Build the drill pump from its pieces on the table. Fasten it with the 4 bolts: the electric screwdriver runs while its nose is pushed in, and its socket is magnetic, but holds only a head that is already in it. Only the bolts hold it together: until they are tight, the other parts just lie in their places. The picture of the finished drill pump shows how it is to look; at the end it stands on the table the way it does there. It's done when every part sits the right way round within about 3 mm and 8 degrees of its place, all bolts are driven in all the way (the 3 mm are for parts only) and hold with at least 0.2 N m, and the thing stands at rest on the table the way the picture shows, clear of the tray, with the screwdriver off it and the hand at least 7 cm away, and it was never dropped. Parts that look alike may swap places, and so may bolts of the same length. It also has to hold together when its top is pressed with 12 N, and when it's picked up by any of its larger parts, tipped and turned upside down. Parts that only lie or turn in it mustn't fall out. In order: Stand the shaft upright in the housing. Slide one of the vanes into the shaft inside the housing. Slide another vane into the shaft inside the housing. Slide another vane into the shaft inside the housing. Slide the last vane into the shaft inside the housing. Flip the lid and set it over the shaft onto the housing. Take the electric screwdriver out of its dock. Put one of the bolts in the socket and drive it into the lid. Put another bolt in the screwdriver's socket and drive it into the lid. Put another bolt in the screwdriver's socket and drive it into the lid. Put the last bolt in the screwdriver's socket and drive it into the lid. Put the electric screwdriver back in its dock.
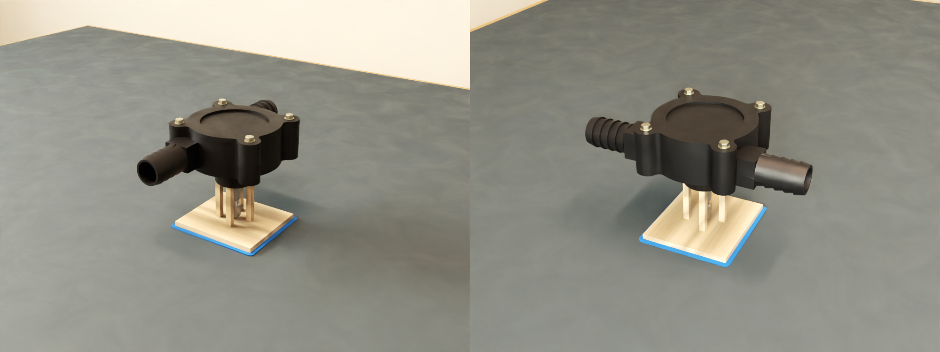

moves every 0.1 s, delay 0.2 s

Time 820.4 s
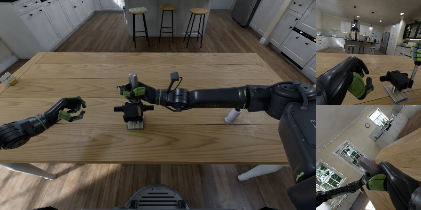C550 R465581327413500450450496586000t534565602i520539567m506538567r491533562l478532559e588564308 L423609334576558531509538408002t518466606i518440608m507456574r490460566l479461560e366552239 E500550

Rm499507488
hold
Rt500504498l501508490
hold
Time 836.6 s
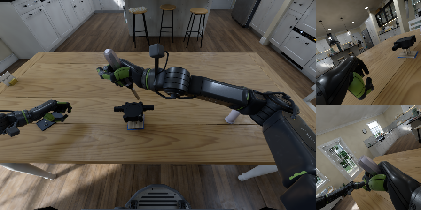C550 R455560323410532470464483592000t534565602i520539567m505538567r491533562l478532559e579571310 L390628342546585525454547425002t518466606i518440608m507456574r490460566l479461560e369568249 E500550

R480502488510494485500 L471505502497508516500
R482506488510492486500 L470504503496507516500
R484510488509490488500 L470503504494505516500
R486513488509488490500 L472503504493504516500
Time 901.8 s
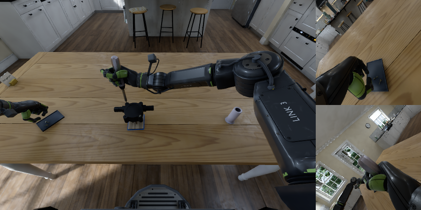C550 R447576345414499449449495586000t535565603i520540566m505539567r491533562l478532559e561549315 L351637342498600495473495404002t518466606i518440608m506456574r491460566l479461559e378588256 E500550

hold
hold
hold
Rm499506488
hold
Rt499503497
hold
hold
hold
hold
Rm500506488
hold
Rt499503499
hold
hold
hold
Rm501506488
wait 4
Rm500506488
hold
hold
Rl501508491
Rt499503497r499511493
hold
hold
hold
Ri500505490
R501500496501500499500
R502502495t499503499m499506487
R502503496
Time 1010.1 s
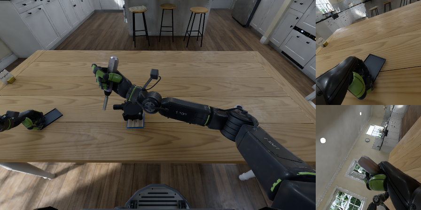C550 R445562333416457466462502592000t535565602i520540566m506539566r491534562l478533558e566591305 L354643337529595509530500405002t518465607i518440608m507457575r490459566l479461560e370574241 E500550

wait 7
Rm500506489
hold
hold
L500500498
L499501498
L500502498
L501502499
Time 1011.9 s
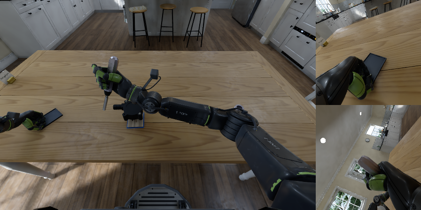C550 R445562333416457466462501592000t535565602i520540566m506539566r491534562l478533558e566591305 L353644337529595510530500405001t518465606i518440608m507457575r490459566l479461560e370575242 E500550

Lt501490495i502510495
Lt501490495i502508495m500500497r500500497l501500497
Rm500505489 Lt501485492i502512493m500500497r500500497l501499498
Rt500502499 Lt502483490i503515491m500500497l501499498
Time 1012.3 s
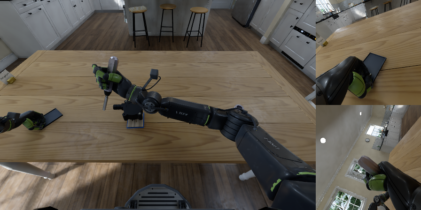C550 R445562334416457466462501592000t534566601i521540566m506539566r491534562l478533558e565591305 L353644337529595509530500405000t519461604i520446606m507457572r490459563l479461557e370576242 E500550

Lt502482489i503516489m500500497r500500497l500500498
Rt500502500 Li503517488m500500497l500500498
Rm499506489 Lt502482488m500500497r499500497l500500498
Lm500500497l500499498
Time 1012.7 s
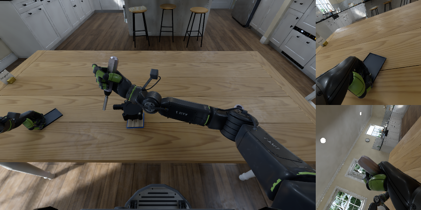C550 R445562334416457466462501592000t535565601i521540566m506539566r491534562l478533558e565591305 L353644337529595509530500405000t518460604i519446606m507456568r491460560l479460554e370576242 E500550

Lm500500497r500499498e507520498
Lr500499498l500499499
L501500498m500499498l500499499
L501496498r500499499
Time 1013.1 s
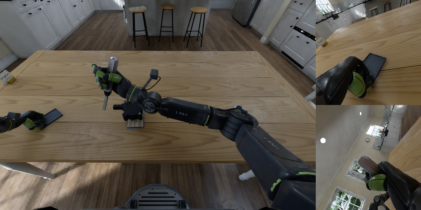C550 R445562333416457466462501592000t535565602i521540566m505539566r491534562l478533558e565591305 L353644337530595510531500405000t519460605i519446606m507456564r490459557l479459552e372580241 E500550

Ri501505490 L501493499
L501491500r500499499
Rr498510493 L501493500r499499499
Rm500506489
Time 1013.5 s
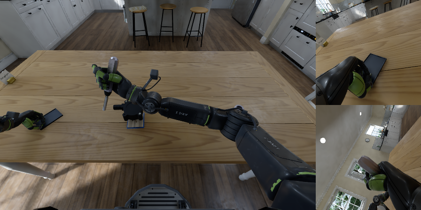C550 R445562333416457466462502592000t535565602i521540566m505539566r491534562l478533558e566591305 L353643337529595509530500405000t518460605i519446607m507455563r490458556l478458551e372579240 E500550

L501497499
hold
Rt499503499i500505490
hold
hold
Rt499503498m501506489
Rr499511493
Rt499503497
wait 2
Ri501505490
hold
Rm500505489l501508493
Rr499511494
hold
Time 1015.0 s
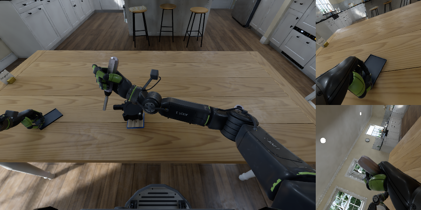C550 R445562333416457466462502592000t534566601i520540566m506539566r490534562l478533559e566591305 L353642337529595509530500405000t518460605i519446607m507455563r489457556l478458551e371578240 E500550

Rt499502499
hold
Rm499505489
Rr499510493l500508492
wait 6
Rm500505489
hold
hold
hold
hold
Li504517487
Rl500508491
Rm501505489 Lt503482488
hold
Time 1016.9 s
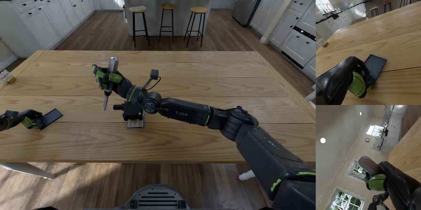C550 R445562333416457466462502592000t534565602i520540566m505539566r491534562l478533559e566591305 L353642337529595509530500405000t518460605i519446607m507455563r489457556l478458551e371578240 E500550

hold
hold
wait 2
Rm500505489 L502490499500501499500
L503480499500501498500
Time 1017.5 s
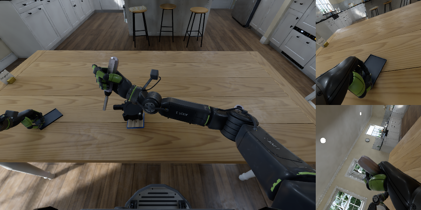C550 R445562333416457466462502592000t534565602i520540566m506539566r491534562l478533558e566591305 L353642337529595509530500405000t518459605i519446607m507455563r489457556l478458551e371578240 E500550

L512473494498501495500
L524471487497502491500
L533474483496504489500e495481486
Rr500510493 L538480480496505488500e499497483
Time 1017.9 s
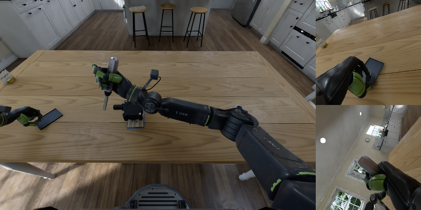C550 R445562333416457466462502592000t534565602i520540566m506539566r491534562l478533558e566591305 L359632335537593507528496404000t518459605i519446607m507455563r489457556l478458551e369570237 E500550

Rt500502499m499505489 L541484479496505487500
L543488480496506486500
L546490483496507485500
Rr499510493 L548492485495508484500
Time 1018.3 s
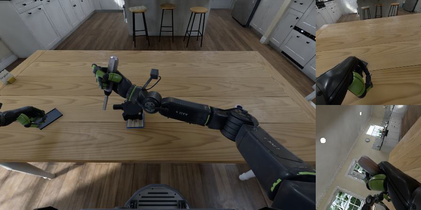C550 R445562333416457466462501592000t535565602i520540566m505539566r491534562l478533558e566591305 L376625327553584498519485403000t518459605i519446607m507455563r489457556l478458551e369571230 E500550

L549492487495508484500e501504500
L551492492495509483500
Rl500508492 L552494496495509483500
L550494499495508483500
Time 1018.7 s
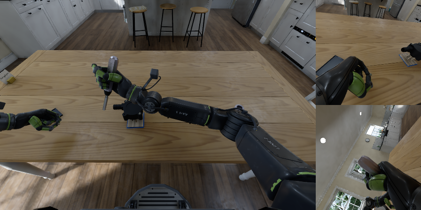C550 R445562333416457466462501592000t535565602i520540566m505539566r491534562l478533558e566591305 L398621321571569484502476403000t518459605i519446607m507455563r489457556l478458551e370573230 E500550

Rm500506489r498510493 L548495500495507483500
L547497504495506483500
L547498507495505483500
L545498510495504483500
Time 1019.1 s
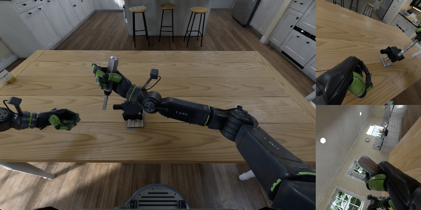C550 R445562333416457466462502592000t535565602i520540566m505539566r490534562l478533558e566591305 L420619321583547471484470406000t518459605i519446607m507455563r489457556l478458551e372580237 E500550

L541498511494503483500
L535495510494502484500
L527491507495501487500
Rr499511493 L520487505497500491500
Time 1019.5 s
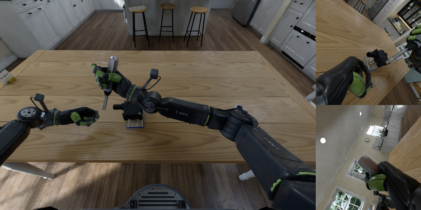C550 R445562333416457466462502592000t535565602i520540566m505539566r490534562l478533558e565591305 L438617326590522463471467410000t518459605i519446607m507455563r489457556l478458551e379595246 E500550

L514483505499499494500t502482489
Rm501506489 L510483504
L507486502
Rt499502498 L503492500
